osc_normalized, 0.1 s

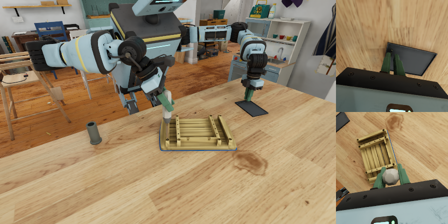R 594 -201 199, 33 40 -86, 78 -63 0, 30. L 548 352 31, 0 0 -100, 96 -28 0, 10. Base. Camera 1020 -490 506, -70 46 -55, 56 83 -1

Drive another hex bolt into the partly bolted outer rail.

[-0.002, 0.000, -0.005, 0.000, 0.000, 0.000, 1.00, 0.000, 0.000, 0.000, 0.000, 0.000, 0.000, 0.82, 0.000, 0.000, 0.000]
